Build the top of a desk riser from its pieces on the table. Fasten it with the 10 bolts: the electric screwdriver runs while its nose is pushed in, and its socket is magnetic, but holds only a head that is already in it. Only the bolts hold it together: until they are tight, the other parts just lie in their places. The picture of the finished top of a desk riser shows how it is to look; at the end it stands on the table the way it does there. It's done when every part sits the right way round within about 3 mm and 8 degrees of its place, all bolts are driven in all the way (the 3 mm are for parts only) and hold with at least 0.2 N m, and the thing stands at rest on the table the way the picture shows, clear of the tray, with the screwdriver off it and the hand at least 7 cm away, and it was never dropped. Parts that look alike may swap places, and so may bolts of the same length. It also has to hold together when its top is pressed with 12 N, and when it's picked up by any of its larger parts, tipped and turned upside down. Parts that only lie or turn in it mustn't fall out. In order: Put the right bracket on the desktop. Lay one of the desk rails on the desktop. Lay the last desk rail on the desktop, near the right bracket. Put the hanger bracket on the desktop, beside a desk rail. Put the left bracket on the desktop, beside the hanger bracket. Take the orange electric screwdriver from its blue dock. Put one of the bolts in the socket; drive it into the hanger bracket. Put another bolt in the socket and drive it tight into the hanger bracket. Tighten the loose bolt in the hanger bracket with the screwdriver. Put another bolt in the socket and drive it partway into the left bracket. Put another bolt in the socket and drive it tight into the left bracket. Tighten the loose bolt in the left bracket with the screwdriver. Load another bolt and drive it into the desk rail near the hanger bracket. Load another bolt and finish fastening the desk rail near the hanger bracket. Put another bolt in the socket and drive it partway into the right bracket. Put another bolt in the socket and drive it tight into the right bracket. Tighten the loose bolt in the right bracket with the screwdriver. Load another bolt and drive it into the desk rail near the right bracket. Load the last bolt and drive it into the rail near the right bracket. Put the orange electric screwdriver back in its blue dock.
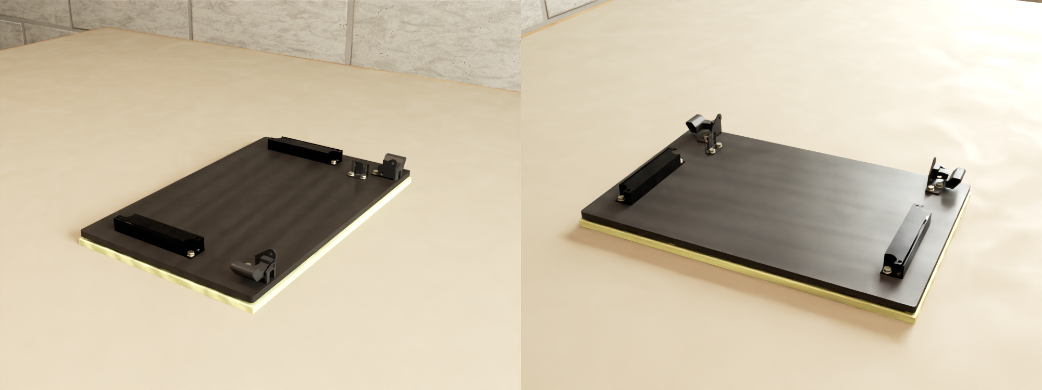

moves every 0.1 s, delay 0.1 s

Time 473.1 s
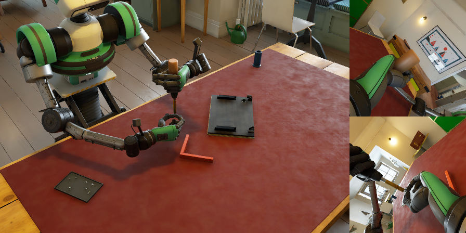C535 R505698539532488594595501468000t518538606i519551608m507544570r490541562l478540556e390703536 L487655533402500482482498598000t514454621i523456624m505454623r491466566l479465566e492701627

R499499501
R499498501
R500498500
hold
hold
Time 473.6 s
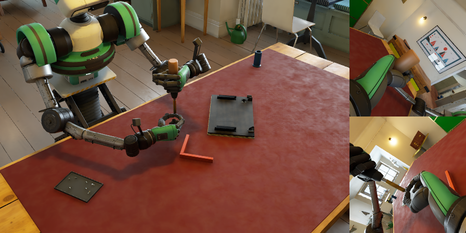C535 R505698539532488594595501468000t518538606i519551608m507544570r490541562l478540556e390703536 L487655533402500482482498598000t514454621i523456624m505454623r491466566l479465566e492701627

R500498501
hold
R499498500i501498499
R499498500 Lr500497494
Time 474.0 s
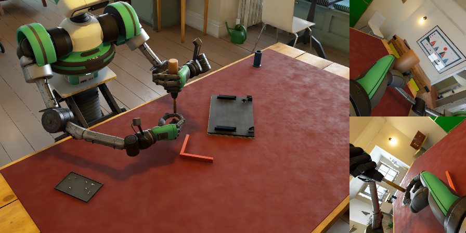C535 R505698539532488594595501468000t517538606i519551608m507544570r490541562l478540556e390703536 L487655533402500482482498598000t514454621i523456624m505454623r491466566l479465566e492701627

Ri500498499
Rt500501500
R500498501
hold
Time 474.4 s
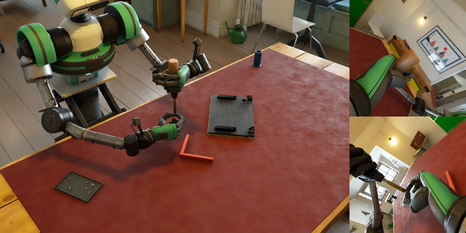C535 R505697539532488594595501468000t517538606i519551608m507544570r490541562l478540556e390703536 L487655533402500482482498598000t514454621i523456624m505454623r491466566l479465566e492701627

hold
R499501501
R499503501t500502499
R499506501
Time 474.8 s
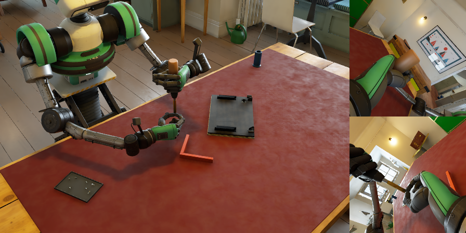C535 R505697539532488594595501468000t517538606i519551608m507544570r490541562l478540556e390703536 L487655533402500482482498598000t514454621i523456624m505454623r491466566l479465566e492701627

R500506500
R500504500
hold
hold
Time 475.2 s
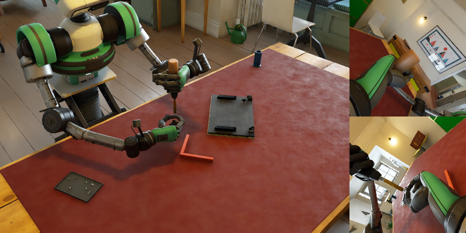C535 R505700539532488594595501468000t517539606i519550607m507544570r490541562l478540556e390703536 L487655533402500482482498598000t514454621i523456624m505454623r491466566l479465566e492701627

hold
hold
hold
hold
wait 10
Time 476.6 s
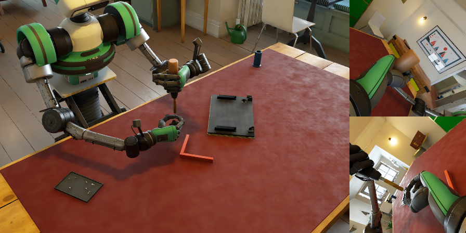C535 R505700539532488594595501468000t517539606i519550607m507544570r490541562l478540556e390703536 L487655533402500482482498598000t514454621i523456624m505454623r491466566l479465566e492701627

hold
hold
hold
Lt501480490
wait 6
R499500497
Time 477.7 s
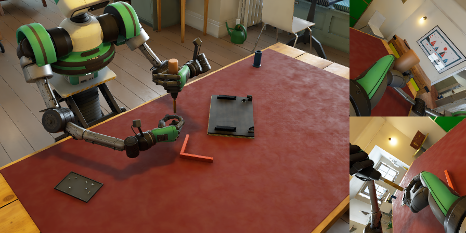C535 R505700539532488594595501468000t517539606i519550607m507544570r490541562l478540556e390703536 L487655533402500482482498598000t514454621i523456624m505454623r491466566l479465566e492701627

R496502489t501499500i500503500m499500501r500500501l501500501
R490504482500501501500t500498500i499505500m499500502r500499503l500500502
R482506478498505505500t500493501i498511501m500499503
R474506479497508509500m500500502r500499503l500500502 L502499502500499499500
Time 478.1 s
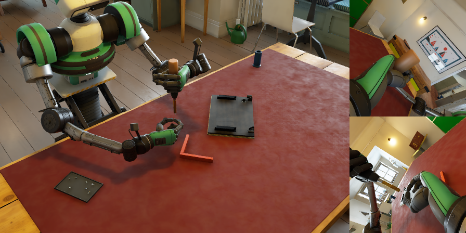C535 R502701534534488593594503466000t517538606i519554607m506544572r490540564l478540558e389702535 L487655533402500482482498598000t514454621i523456624m505454623r491466566l479465566e492701627

R469506482496511512500i499506500m500500502r500500502 L508499508500497499500
R468506486496512514500 L518499515500493499500
R468506489495513514500e446492483 L530499524500490499500
R467505489495513514500 L538499530500487499500
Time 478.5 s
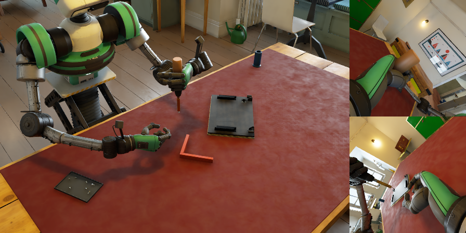C535 R491704526549502587586516451005t517532607i518562608m506543574r490540566l478540559e371704530 L492655537403500475475499597000t514454621i523456624m505454623r491466566l479465566e492701630

R467506489495512514500 L542499532499486500500
R468505488495512514500 L542499533499485499500
R468505488496512514500 L543499533499485499500
R468504489496513513500 L543499533499485499500
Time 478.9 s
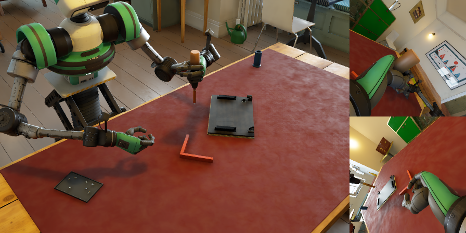C535 R478707521563519576570528435005t517532607i518562608m506543574r490540566l478540559e350696522 L510655550411500455455499589000t514454621i523456624m505454623r491466566l479465566e494703643

R469505489495513514500 L543500533500485500500
R469505489495513514500 L542500533500485499500
R469506488496513514500 L542500533499485499500
R469506488496513514500 L542502533499485499500
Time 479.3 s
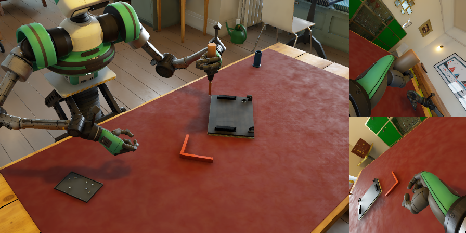C535 R465710515570537561550535421005t517532607i518562608m506543574r490540566l478540559e336684519 L529655563423500437437500577000t514454621i523456624m505454623r491466566l479465566e493704653

R469506488495513514500 L542504532500484500500
R469506488495513514500 L542506531500483500500
R470506488496513515500 L542508531500482500500
R470507488496513515500 L542510530500481499500
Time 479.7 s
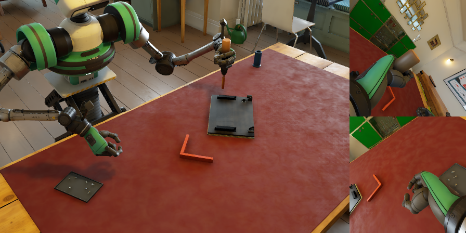C535 R452714510571555544527537411005t517532607i518562608m506543574r490540566l478540559e327677520 L547658576440499420420501560000t514454621i523456624m505454623r491466566l479465566e492704660

R470508488495513515500 L541513529499480499500
R470508489495513515500 L539515527499480500500
R471508489496513515500 L538517526500480500500
R471508488496513514500 L537518525500480500500
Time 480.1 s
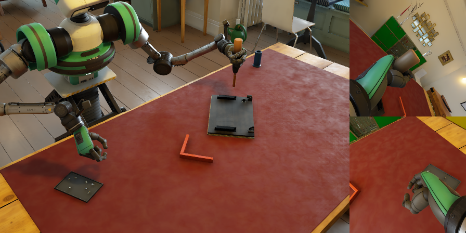C535 R439717505564572527503534406005t517532607i518562608m506543574r490540566l478540559e323672520 L565663587464498407407502536000t514454621i523456624m505454623r491466566l479465566e489706664

R471508488496513514500e499494498 L535520523500480500500i494514492
R471508488496513515500 L534520522499480500500
R470508488495513515500 L534520522500479500500
R471509489495513515500 L533521521500480500500
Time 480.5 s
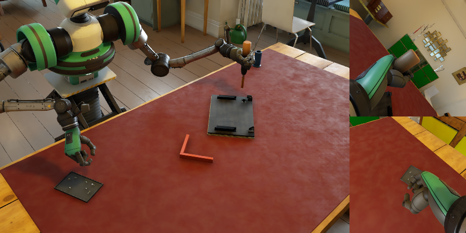C535 R427721499552584511479525406005t517532607i518562608m506543574r490540566l478540559e322669520 L581672597492496400400502508000t514454621i523456623m505454623r491466566l479465566e485708664

R471510489496513515500 L530521519500482500500
R471510488496513515500 L524523515500485500500
R471509488496513515500 L514525509500491500500
R473509490496512515500 L506524503500496500500
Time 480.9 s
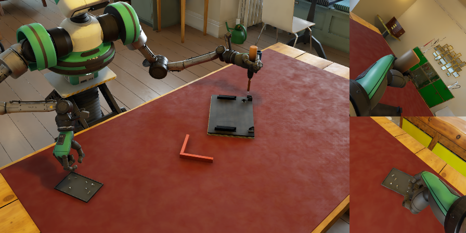C535 R414725493535594496458512410005t517532607i518562608m506543574r490540566l478540559e323671520 L593681605515496401401502485000t514454621i523456623m505454623r491466566l479465566e483710661

R478508491497510512500 L501519500501498500500
R485505494498508509500 L500512499
R492503497 L499506499
L500501499501500501500
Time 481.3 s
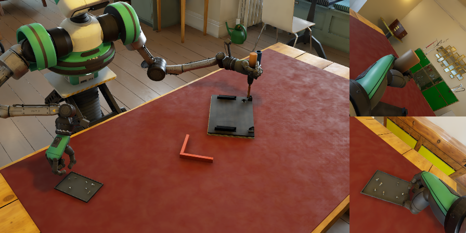C535 R406728490520597489445501416005t517532607i518562608m506543574r490540566l478540559e325674519 L594688605517496402402502483000t514454621i523456623m505454623r491466566l479465566e481712659

hold
hold
hold
hold
hold
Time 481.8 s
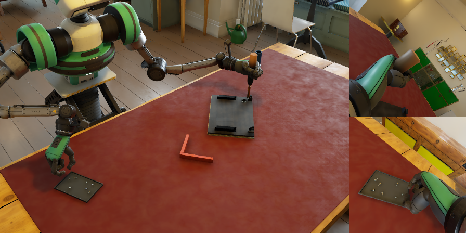C535 R406728489519597489445501416005t517532607i518562608m506543574r490540566l478540559e325675519 L594689605517496402402502483000t514454621i523456623m505454623r491466566l479465566e481712659

hold
hold
hold
hold
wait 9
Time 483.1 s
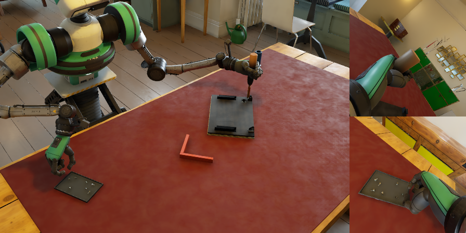C535 R406728489519597489445501416005t517532607i518562608m506543574r490540566l478540559e325675519 L594689605517496402402502483000t514454621i523456623m505454623r491466566l479465566e481712659

L499501501
L500504501i494513493
L501504501
L502502501
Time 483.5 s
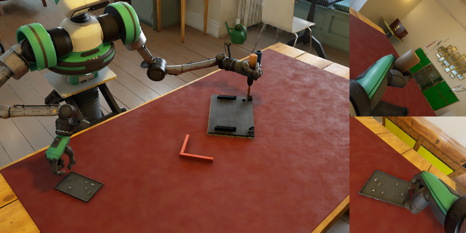C535 R406728489519597489445501416005t517532607i518562608m506543574r490540566l478540559e325675519 L594690605517496402402502483000t514454621i523456623m505454623r491466566l479465566e480712659

hold
L501500500
L501499500
hold
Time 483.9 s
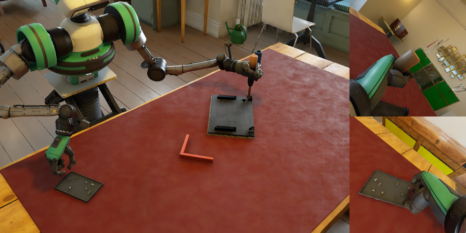C535 R406728489519597489445501416005t517532607i518562608m506543574r490540566l478540559e325675519 L595691605517496402401502483000t514454621i524456623m505454623r491466566l479465566e481712659

L500499500
hold
hold
L500499501
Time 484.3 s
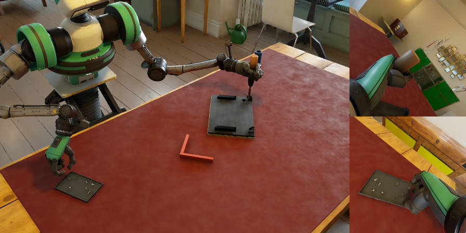C535 R406728489519597489445501416005t517532607i518562608m506543574r490540566l478540559e325675519 L595691605517496402401502483000t514454621i524456623m505454623r491466566l479465566e481712659

hold
L499499500
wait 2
L499499499
L500499499
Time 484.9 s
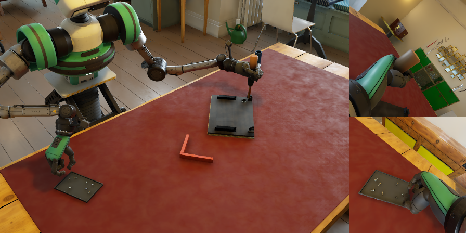C535 R406728489519597489445501416005t517532607i518562608m506543574r490540566l478540559e325675519 L595691605517496402402502483000t514454621i524456623m505454623r491466566l479465566e481712658

hold
L501499500
hold
hold
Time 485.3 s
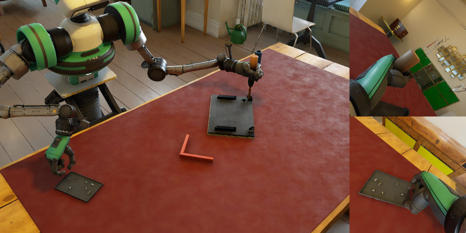C535 R406728489519597489445501416005t517532607i518562608m506543574r490540566l478540559e325675519 L596691605517496402402502483000t514454621i524456623m505454623r491466566l479465566e481712658

L499499501t502480490
L498500501
hold
L499500501
hold
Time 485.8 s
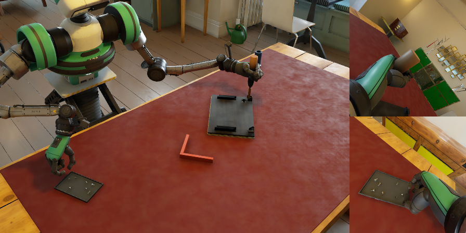C535 R406728489519597489445501416005t517532607i518562608m506543574r490540566l478540559e325675519 L595691605517496402401502483000t514454621i524456623m505454623r491466566l479465566e481712658

hold
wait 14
L500499500
L500500500
L499500499
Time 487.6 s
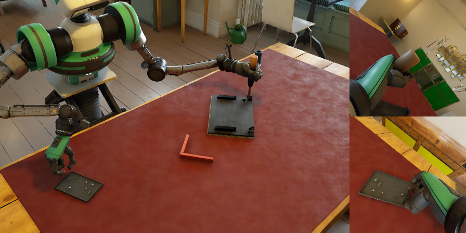C535 R406728489519597489445501416005t517532607i518562608m506543574r490540566l478540559e325675519 L595691605517496402402502483000t514454621i524456623m505454623r491466566l479465566e481712658

hold
L500499500
L501499501
L501499501
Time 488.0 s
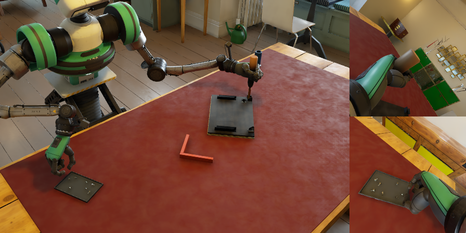C535 R406728489519597489445501416005t517532607i518562608m506543574r490540566l478540559e325675519 L595692605517496402402502483000t514454621i524456624m505454623r491466566l479465566e481712658

hold
L500499501
L499500501
L498500501
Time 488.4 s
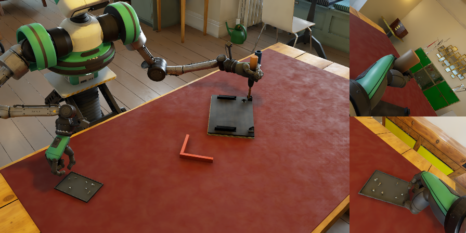C535 R406728489519597489445501416005t517532607i518562608m506543574r490540566l478540559e325675519 L596692605517496402402502483000t514454621i524456624m505454623r491466566l479465566e481712658

L498500500
L499500499
hold
L500500499i493514492
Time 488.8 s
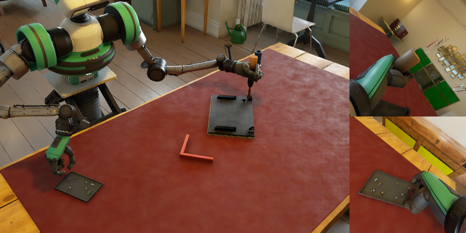C535 R406728489519597489445501416005t517532607i518562608m506543574r490540566l478540559e325675519 L595692605517496402402502483000t514454621i524456623m505454623r491466566l479465566e481712658

hold
L500500500
L500502500i494513493
L500503500
L500504500
L500505500i494515492
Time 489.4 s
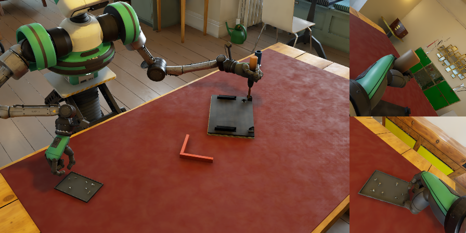C535 R405728489519597489445501416005t517532607i518562608m506543574r490540566l478540559e325675519 L595692605517497402402502483000t514454621i523456624m505454623r491466566l479464566e481712658

hold
hold
hold
hold
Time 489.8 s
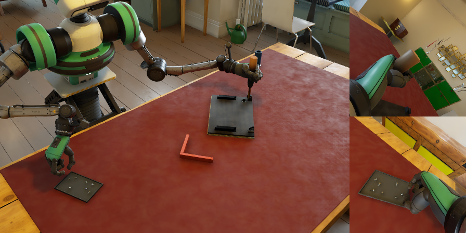C535 R405728489519597489445501416005t517532607i518562608m506543574r490540566l478540559e325675519 L595693605517497402402502483000t514454621i523456624m505454623r491466566l479464566e481712658

hold
L500503500
hold
Li494515491
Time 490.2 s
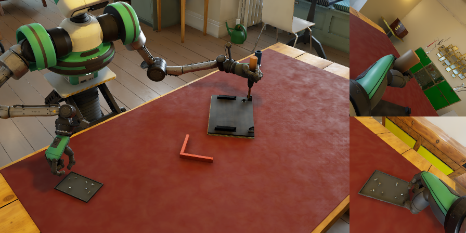C535 R405728489519597489445501416005t517532607i518562608m506543574r490540566l478540559e325675519 L595693605517497402402502483000t514454621i523456624m505454623r491466566l479464566e481712658

L501504500
Li494515492
L500503500i494514493
hold
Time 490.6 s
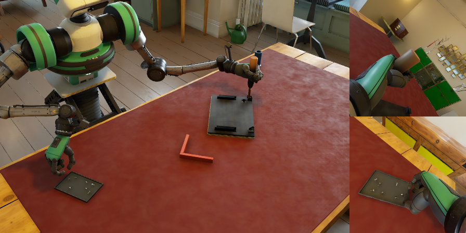C535 R405728489519597489445501416005t517532607i518562608m506543574r490540566l478540559e325675519 L595693605517497402402502483000t514453621i523456624m505454623r491466566l479464566e481712658

L500503500
hold
hold
L500502500
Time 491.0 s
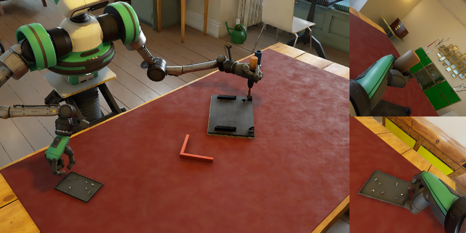C535 R405728489519597489445501416005t517532607i518562608m506543574r490540566l478540559e325675519 L595693605517497402402502483000t514453621i523456623m505454623r491466566l479464566e481712658

L500500500
L500499500
hold
hold
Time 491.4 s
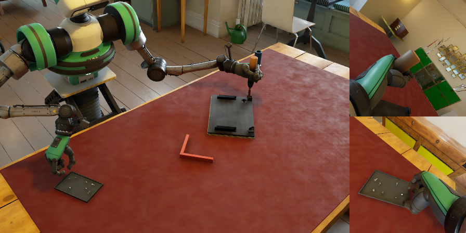C535 R406728489519597489445501416005t517532607i518562608m506543574r490540566l478540559e325675519 L595693605517497402402502483000t514453621i523456623m505454623r491466566l479464566e481712658

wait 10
L498500500500500499500
L494499500500500497500
L489498499501500493500
L484499498502500489500
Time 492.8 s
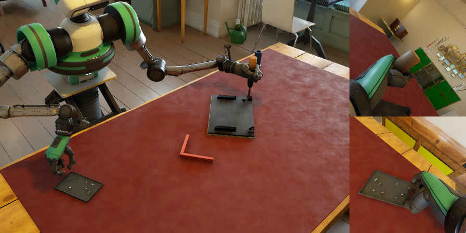C535 R406728489519597489445501416005t517532607i518562608m506543574r490540566l478540559e325675519 L594693605517497401402504483000t514453621i523456623m505454623r491466566l479464566e480713658

L481500498502500486500
L480500498502500486500
L480502498502500486500
L480503497502500486500
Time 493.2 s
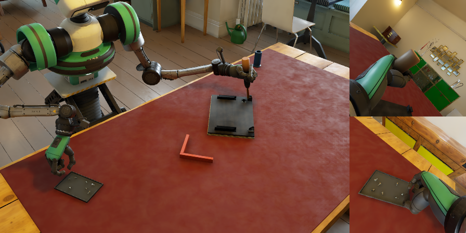C535 R406728489519597489445501416005t517532607i518562608m506543574r490540566l478540559e325675519 L587693604517497401404522483000t514453621i523456623m505454623r491466566l479465566e473716654

L481503498502501487500
L484503498502501489500
L490500499502500493500
L496496499501500497500e499500503
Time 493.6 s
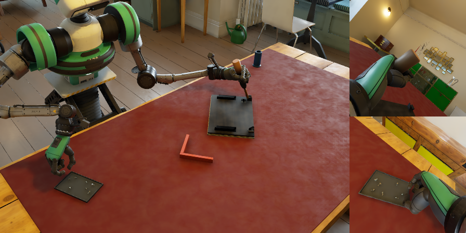C535 R406728489519597489445501416005t517532607i518562608m506543574r490540566l478540559e325675519 L579695603516496401409539484000t514453621i523456623m505454623r491466566l479465566e468718649

L499487500e502498513
L500479500e504497521
L499476501e505497521
L499480500
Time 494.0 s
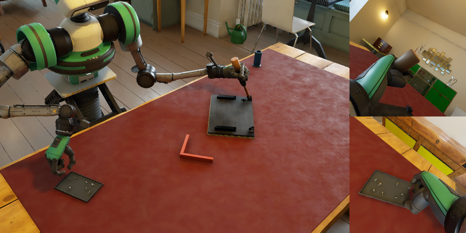C535 R406728489519597489445501416005t517532607i518562608m506543574r490540566l478540559e325674519 L579690603516496401411542484000t514453621i523456623m505454623r491466566l479465566e468718653

L500487500
L500494500
hold
hold
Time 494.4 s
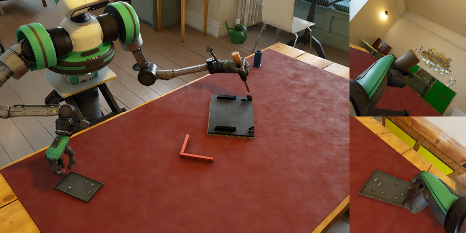C535 R406728489519597489445501416005t517532607i518562608m506543574r490540566l478540559e325674519 L578685603515496401410542484000t514453621i523456623m505454623r491466566l479465566e469717656

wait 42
Li494513493
hold
hold
hold
hold
hold
hold
hold
hold
hold
hold
hold
hold
hold
hold
hold
hold
hold
hold
hold
hold
hold
hold
hold
hold
hold
hold
hold
hold
hold
hold
hold
hold
R499504500
R499512500
R499519501
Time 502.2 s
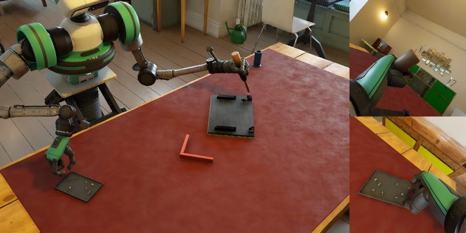C535 R406729489519597489445501416005t517532607i518562608m506543574r490540566l478540559e325675519 L578685603516496401410542484000t514453621i523456623m505454623r491466566l479465566e469717656

R499522501
R500519500
R500513500
R500506500
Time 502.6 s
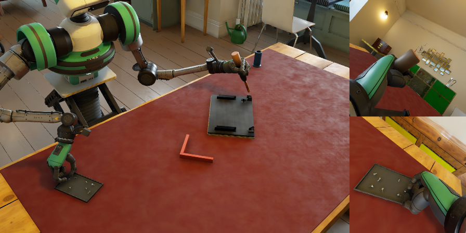C535 R406737489519597489445501416005t517532607i518562608m506543574r490540566l478540559e326678521 L578685603516496401410542484000t514453621i523456623m505454623r491466566l479465566e469717656

hold
R499501500
hold
hold
Rt500499500
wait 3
Ri500501501
hold
Rt500504501i500496501
Rt500505500
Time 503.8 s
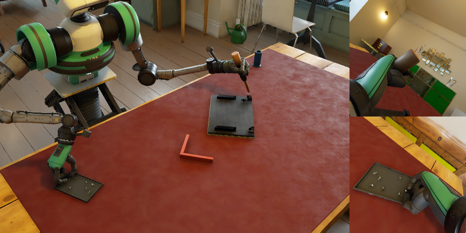C535 R406738490519597489445501416006t517532606i518562607m506543574r490540566l478540559e326678521 L578685603516496401410542484000t514453621i523456623m505454623r491466566l479465566e469717656

Ri500495500
Ri501495500
Ri501495500
Rt500501500i501495500
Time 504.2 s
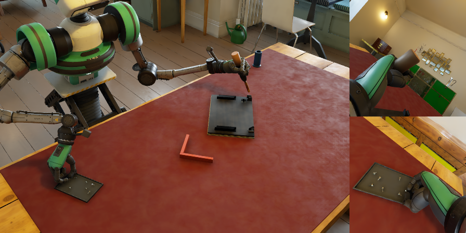C535 R406738489519597489445501416000t518536606i519557608m506543574r490540566l478540559e326678521 L578685603516496401410542484000t514453621i523456623m505454623r491466566l479465566e469717656

Rt500502500i500496500
Rt500503500
Rt500503500
Rt500501500
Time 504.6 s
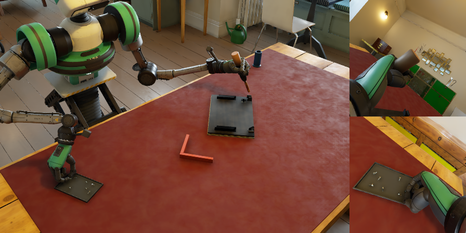C535 R406738490519597489445501416000t518538606i519552608m506543574r490540566l478540559e326678521 L578685603516496401410542484000t514453621i523456623m505454623r491466566l479465566e469717656

Ri500498499m500500499r500500499
Rm500500498r500500498l501500498
Rm500500497r500500497
Rl500500498
